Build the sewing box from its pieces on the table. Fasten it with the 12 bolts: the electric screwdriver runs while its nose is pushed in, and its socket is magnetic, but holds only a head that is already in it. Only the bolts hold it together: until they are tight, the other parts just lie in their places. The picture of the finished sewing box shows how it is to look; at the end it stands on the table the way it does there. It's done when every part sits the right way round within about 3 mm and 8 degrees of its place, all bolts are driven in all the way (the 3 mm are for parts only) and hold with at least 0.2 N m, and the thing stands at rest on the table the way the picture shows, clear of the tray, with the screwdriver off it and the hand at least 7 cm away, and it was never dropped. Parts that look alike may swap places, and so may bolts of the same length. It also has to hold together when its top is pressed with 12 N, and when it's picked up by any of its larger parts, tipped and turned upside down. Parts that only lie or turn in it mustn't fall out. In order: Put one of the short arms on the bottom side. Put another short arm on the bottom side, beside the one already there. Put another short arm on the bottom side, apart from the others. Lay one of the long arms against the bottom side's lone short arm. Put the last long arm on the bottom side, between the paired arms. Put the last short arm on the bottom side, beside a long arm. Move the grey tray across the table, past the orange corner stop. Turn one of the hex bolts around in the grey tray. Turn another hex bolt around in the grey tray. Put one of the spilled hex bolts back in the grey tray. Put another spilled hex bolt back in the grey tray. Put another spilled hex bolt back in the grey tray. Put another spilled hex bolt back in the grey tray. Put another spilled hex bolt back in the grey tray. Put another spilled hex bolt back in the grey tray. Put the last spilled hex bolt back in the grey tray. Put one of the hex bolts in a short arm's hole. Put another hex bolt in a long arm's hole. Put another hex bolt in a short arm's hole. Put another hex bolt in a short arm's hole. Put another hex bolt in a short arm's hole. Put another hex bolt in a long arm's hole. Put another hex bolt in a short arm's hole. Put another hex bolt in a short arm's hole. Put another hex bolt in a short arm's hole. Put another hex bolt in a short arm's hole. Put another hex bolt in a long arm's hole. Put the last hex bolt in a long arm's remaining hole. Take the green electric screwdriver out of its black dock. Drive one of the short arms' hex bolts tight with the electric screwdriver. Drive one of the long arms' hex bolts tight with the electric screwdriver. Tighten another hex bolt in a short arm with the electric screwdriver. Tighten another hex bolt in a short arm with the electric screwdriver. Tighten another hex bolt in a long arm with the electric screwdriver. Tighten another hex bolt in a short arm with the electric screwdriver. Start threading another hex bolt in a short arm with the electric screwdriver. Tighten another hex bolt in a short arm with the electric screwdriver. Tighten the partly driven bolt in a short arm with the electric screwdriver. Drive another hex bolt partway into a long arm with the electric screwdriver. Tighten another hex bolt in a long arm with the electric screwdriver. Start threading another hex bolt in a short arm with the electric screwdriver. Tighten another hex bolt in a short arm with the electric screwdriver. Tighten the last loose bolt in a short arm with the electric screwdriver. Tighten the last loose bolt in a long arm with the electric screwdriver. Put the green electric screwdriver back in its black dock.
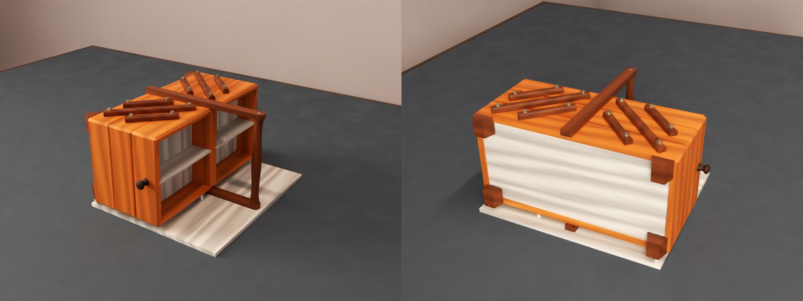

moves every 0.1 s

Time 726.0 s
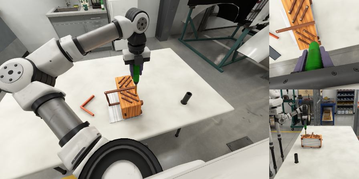C549 R503586352500600500597500526032e430548304 E484549

R499502500
hold
hold
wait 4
R500500500
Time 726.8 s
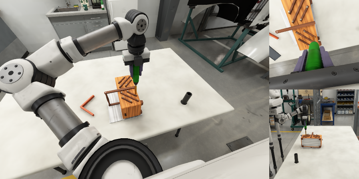C549 R503587352500600500597500526032e430548303 E484549

R500501500
R500501499
R500500498
R500501498
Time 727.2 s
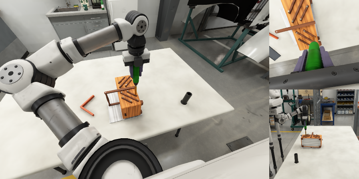C549 R503588352500600500597500526032e430548303 E484549

R500501499
R500502500
hold
hold
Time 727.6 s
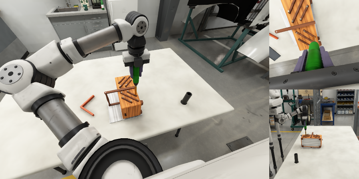C549 R503588352500600500597500526032e429549303 E484549

R501502500
hold
hold
hold
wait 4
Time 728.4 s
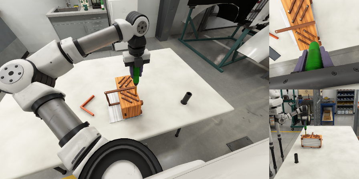C549 R503588352500600500597500526032e430548304 E484549

R500502500
R500503500
R501504500
R501504499
R501504499
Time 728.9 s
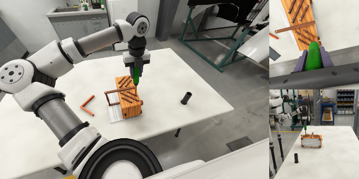C549 R504588352500600501597500526032e430549304 E484549

hold
R501504500
hold
hold
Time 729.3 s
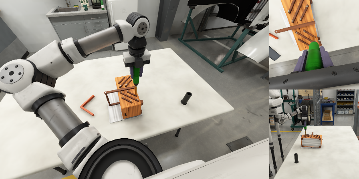C549 R504589352499600500597500526032e430549304 E484549

hold
hold
hold
hold
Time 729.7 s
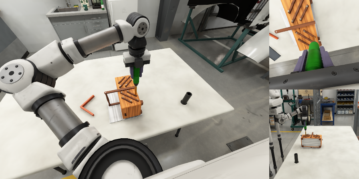C549 R504589352499600500597500526032e430549304 E484549

hold
hold
hold
hold
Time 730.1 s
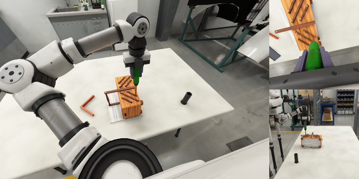C549 R504589352499600500597500526032e430549304 E484549

hold
hold
hold
hold
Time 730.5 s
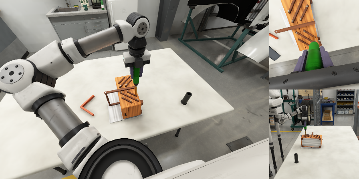C549 R504589352499600500597500526032e430549304 E484549

hold
hold
R501504499
R501505499
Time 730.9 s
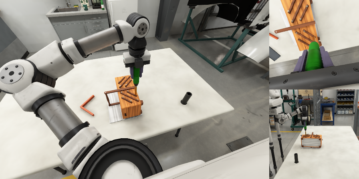C549 R504589352499600501597500526032e430549304 E484549

R501505500
hold
R501505500
hold
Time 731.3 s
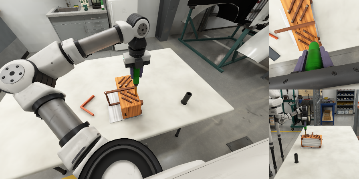C549 R504589352499600500597501526032e430549304 E484549

R501505499
hold
R501505500
R501505500
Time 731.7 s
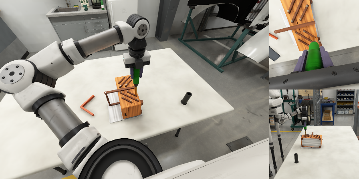C549 R504590352499600501597500526032e430549304 E484549

hold
R501506500
hold
hold
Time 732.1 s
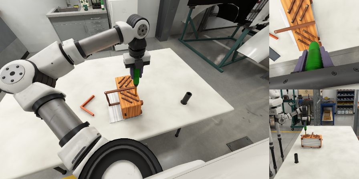C549 R504590352499600501597501526032e430549304 E484549

hold
hold
hold
hold
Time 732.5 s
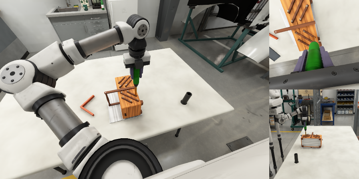C549 R504590352499600500597501526032e430549304 E484549

hold
R501506499
hold
hold
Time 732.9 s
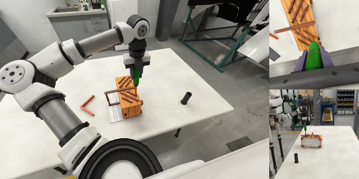C549 R504590352499600501597500526032e430549304 E484549

R501505500
hold
R501506500
hold
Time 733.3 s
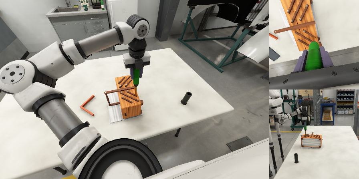C549 R504590352499600501597500526032e430549304 E484549

hold
hold
hold
hold
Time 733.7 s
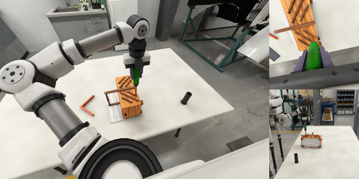C549 R504590352499600501597500526032e430549304 E484549

hold
R501505500
hold
R501506499
hold
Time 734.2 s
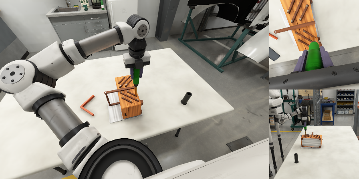C549 R504590352499600501597501526032e430549304 E484549

hold
R501506500
hold
hold
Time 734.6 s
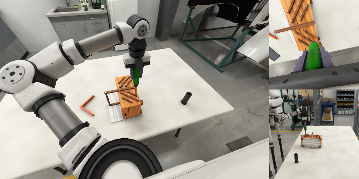C549 R504590352499600501597500526032e430549304 E484549

hold
hold
hold
hold
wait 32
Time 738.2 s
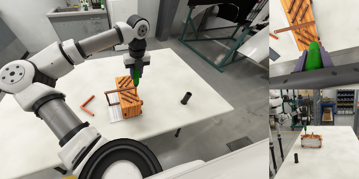C549 R504590352499600501597500526032e430549304 E484549

hold
R501505500
R501502500
R501499500
R501493499
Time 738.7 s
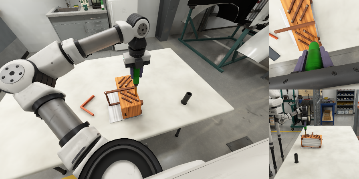C549 R504589352499600500597501526032e430549304 E484549

R501489499
R501486499
R501487498
R502492493
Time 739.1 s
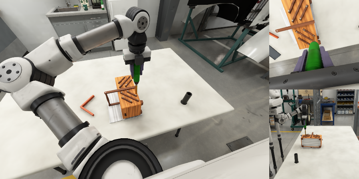C549 R504585351500600500597500526032e430547303 E484549

R503496488
R504497482
R505498479
R506499480
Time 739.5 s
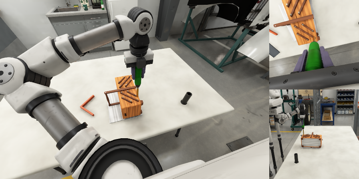C549 R506584343500600500597500526032e429545301 E484549

R505501484
R503501489
R502501494
hold
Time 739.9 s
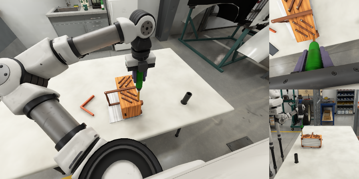C549 R507585340500600500597500526032e428545300 E484549

R500500499
hold
hold
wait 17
R500500502
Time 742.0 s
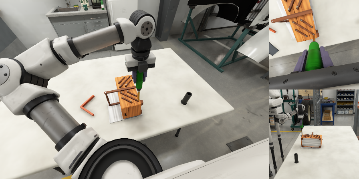C549 R507585339500600500597500526032e428545299 E484549

R499501505
R498502507
R498502507
R499502505
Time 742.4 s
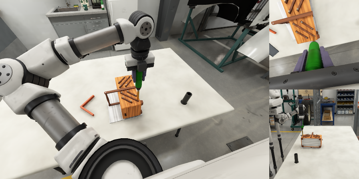C549 R506586342500600500597500526032e428546300 E484549

R500502502
R500502500
hold
hold
